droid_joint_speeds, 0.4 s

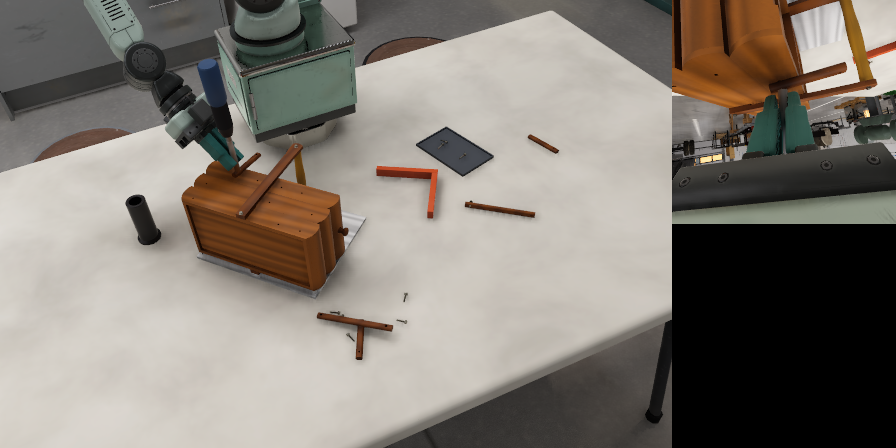R joints 108 56 58 137 9 13 -107, 295 -211 188, 60 43 -68, -57 82 1, 10. Camera 1240 -337 920, -67 22 -70, 39 92 -8

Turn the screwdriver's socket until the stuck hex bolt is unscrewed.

[-0.24, 0.00, -0.11, -0.38, -0.26, 0.70, -0.13, 1.00]
